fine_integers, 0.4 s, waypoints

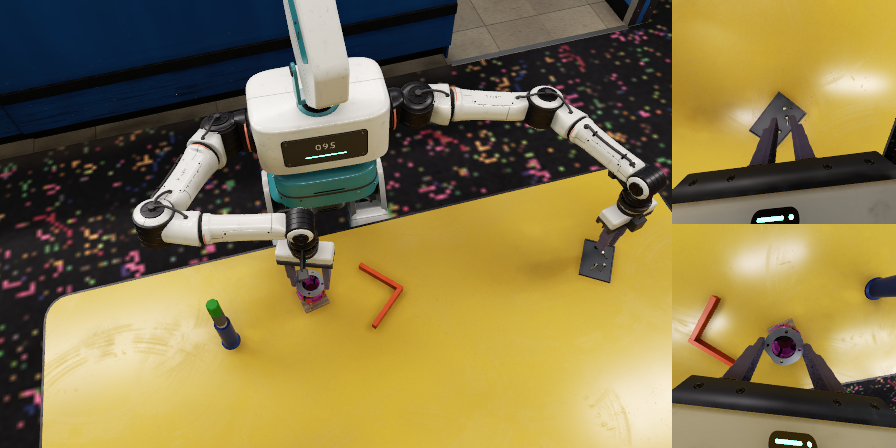R 369 -86 95, 0 0 -100, -28 -96 0, 71. L 381 681 59, 0 0 -100, -29 96 0, 22. Base. Camera 1045 -69 1379, -54 5 -84, 16 99 -5
36927,-8614,9481,31099,-4437,-29,7116,38071,68063,5886,4618,-31043,54,2196,0,0,0

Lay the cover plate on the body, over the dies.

36940,-8612,9568,31102,-4560,8,6494,38203,68549,3699,4691,-31064,-99,2196,3,15,-2
